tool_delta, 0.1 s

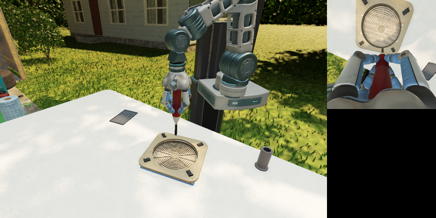R 54 333 640, 3 100 1, -56 1 83, 27, tips 0 -21 156, 24 0 156, 0 25 156, -23 0 157. Base. Camera 523, 0 47 88, 100 0 0

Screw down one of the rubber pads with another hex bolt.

R511553501498500485485t501522488i462498474m504465478r539497473 B500500500
